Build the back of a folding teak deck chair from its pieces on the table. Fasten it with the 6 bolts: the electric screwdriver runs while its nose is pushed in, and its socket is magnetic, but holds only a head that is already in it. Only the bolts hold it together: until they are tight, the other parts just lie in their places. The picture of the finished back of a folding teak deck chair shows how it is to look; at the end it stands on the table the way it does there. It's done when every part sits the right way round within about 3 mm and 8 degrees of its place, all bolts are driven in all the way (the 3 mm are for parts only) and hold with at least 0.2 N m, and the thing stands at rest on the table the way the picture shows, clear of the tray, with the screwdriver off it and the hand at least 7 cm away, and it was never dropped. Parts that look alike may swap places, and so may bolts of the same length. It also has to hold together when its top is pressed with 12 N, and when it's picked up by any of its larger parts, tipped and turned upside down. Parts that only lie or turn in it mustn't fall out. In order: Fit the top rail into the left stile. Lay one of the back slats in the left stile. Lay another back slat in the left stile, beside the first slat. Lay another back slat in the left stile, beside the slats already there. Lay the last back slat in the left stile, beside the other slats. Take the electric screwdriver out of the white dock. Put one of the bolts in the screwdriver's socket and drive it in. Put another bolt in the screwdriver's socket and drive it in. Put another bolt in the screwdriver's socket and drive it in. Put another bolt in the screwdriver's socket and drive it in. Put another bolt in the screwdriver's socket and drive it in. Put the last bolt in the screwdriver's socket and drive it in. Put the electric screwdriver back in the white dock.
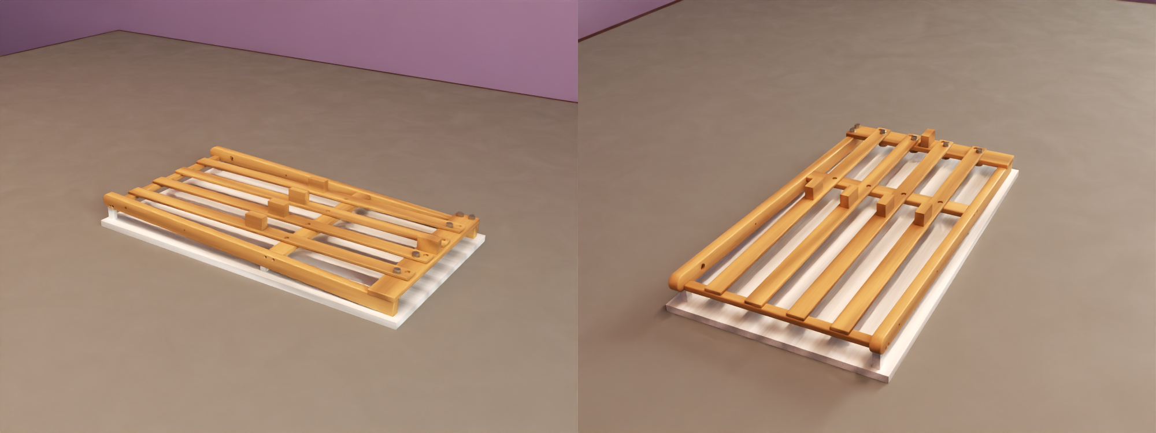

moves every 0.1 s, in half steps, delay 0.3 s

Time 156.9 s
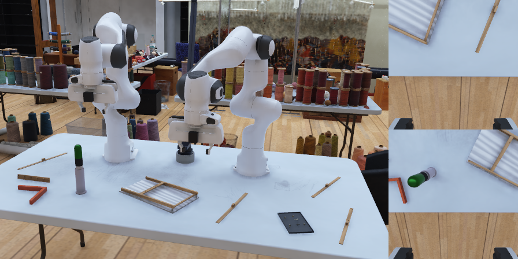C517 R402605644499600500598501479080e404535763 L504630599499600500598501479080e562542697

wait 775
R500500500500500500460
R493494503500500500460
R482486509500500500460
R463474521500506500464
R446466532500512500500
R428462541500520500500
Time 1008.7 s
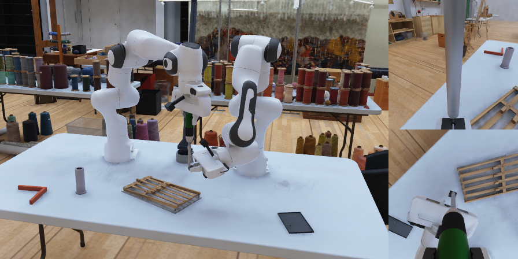C517 R499607619501600499435502576033e431556717 L498654618407519469469500595002e568543691

R500500500500462500500
R500500500500462500500
R500500500500462500500
R499500498500462500500
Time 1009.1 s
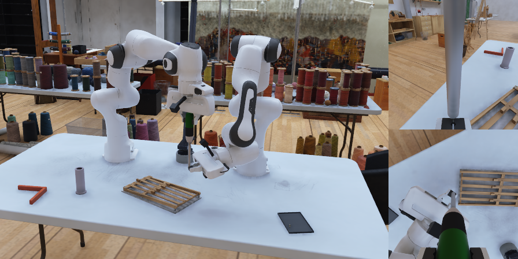C517 R499607619502600499417502555033e430556717 L498654618407519469469500595002e568543691

R500500500500462500500
R500500500500462500500
R498500501500462500500
R500502500500462500500
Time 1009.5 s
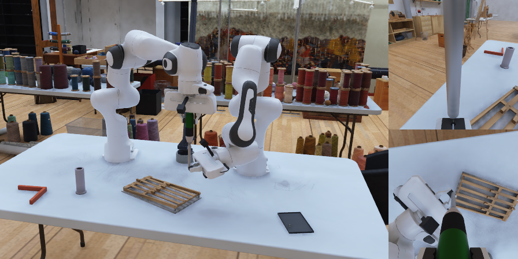C517 R499607619501600499404502529033e429556716 L498654618407519469469500595002e568543691

R497500499500464500500
R499500498500464500500
R500498500498466501500
R500500500499478503500
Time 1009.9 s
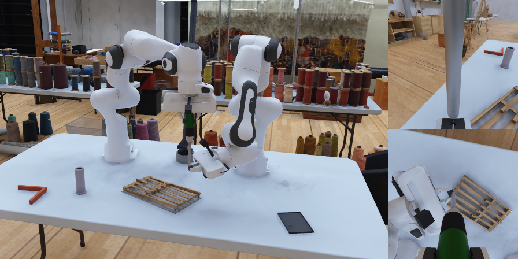C517 R499607619502600500400502501033e428556716 L498654618407519469469500595002e568543691

R500500500
R500500500500500500500
R498500501
hold
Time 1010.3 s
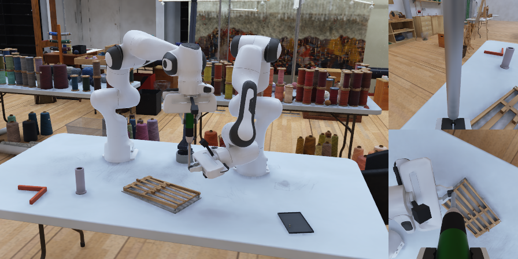C517 R499607619501600500402501481033e428556716 L498654618407519469469500595002e568543691

hold
hold
hold
hold
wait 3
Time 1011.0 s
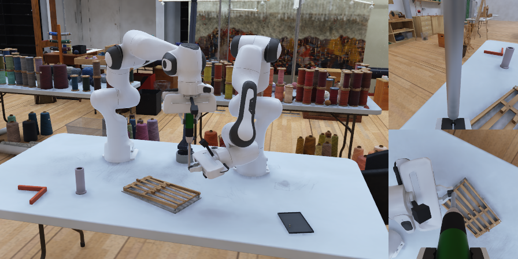C517 R498607619502600500402502482033e428556716 L498654618407519469469500595002e568543691

hold
hold
hold
hold
hold
L500500500500500500514
L500500500500500500510
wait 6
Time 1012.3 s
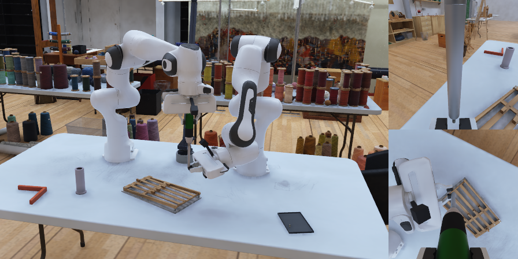C517 R498608619501600500402501482033e428556716 L498654618407519469469500595012e568543691

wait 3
R502494499
R500492500
R500488500
R500484500
R500478500
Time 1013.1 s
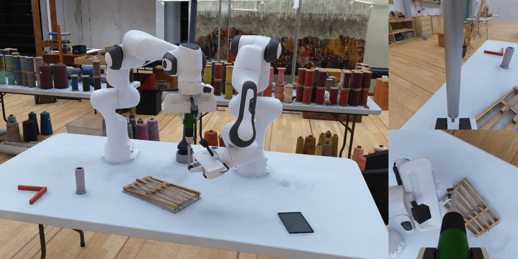C517 R499607619501600500402501482033e428556716 L498654618407519469469500595012e568543691

R500476500
R500478500
R500482500
hold
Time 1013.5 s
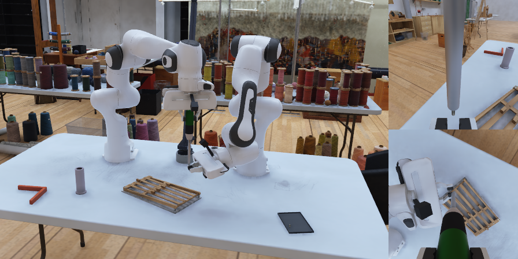C517 R498604619501600500402501482033e428556716 L498654618407519469469500595012e568543691

hold
hold
hold
hold
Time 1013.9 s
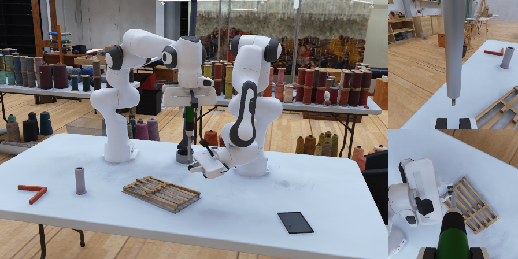C517 R498601619501600500402501482033e428556715 L498654618407519469469500595012e568543691

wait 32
R493502509 L512498504
R484508519 L528494506500500500510
R472518532 L553496503499500498500
R459528544 L575504499500500494500
R449534556 L588512489500502483500
R441536564 L588518483498504473500
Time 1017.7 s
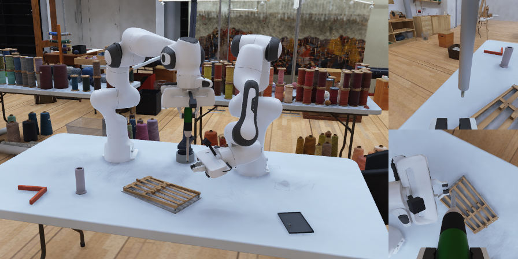C517 R496603621502600500402501482033e427554717 L502653619407519469469500595012e569543692

R436540568 L581522477497504465500
R434540569 L575524473500504461500
R436538568 L571526472499506460500
R439538565 L570526470499506460500
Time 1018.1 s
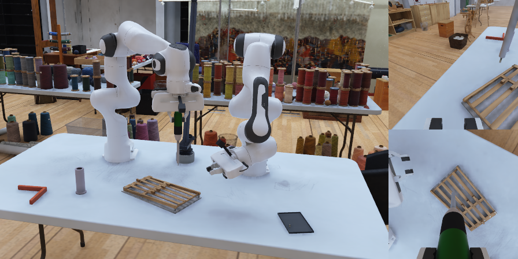C517 R485611633502600499402502481033e419545730 L519656616410531470471505595022e573541695

R440540566 L573528473500506461500
R439540569 L575528473500508461500
R438538572 L578530474502508461500
R438540572 L573528472502508461500
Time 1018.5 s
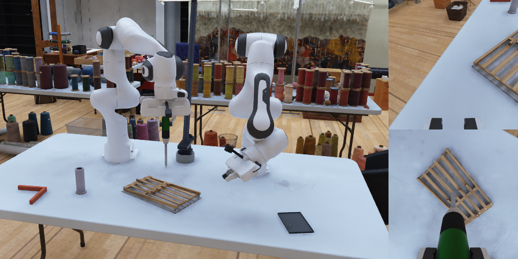C517 R472620647502600499402502481033e413538745 L534662611420555474477513597022e574541696

R440542571e468496562 L573528473502510461500
R439542569 L573528473502510461500
R440544566 L572526474502510461500
R443544563 L572526474502512461500
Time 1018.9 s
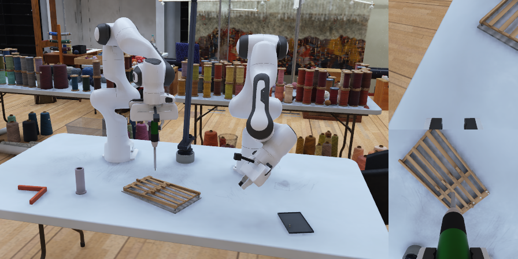C517 R460628662502600499402502482033e407536759 L550668605436574480488517598022e575542693

R453546555 L572528474504512462500
R465542542 L573528473504512462500
R479532523 L572526474505512464500
R491520510 L570524475505512464500
